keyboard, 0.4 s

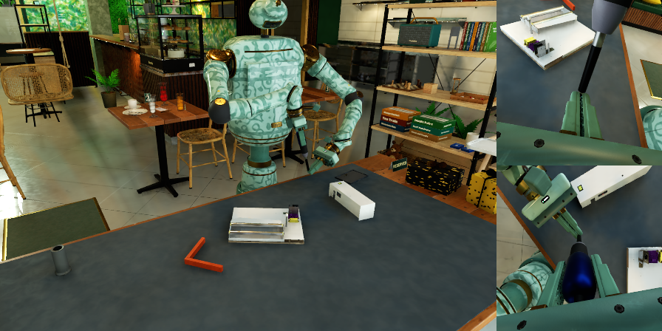R 220 471 1383, 26 96 15, 13 12 -98, 35. L 274 624 1413, -71 55 -43, -52 0 85, 2. Base. Camera 1505, 0 39 92, 100 0 0

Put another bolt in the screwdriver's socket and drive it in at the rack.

R> d1 w2 i7 e27 j4 x10 L> a1 w2 x2
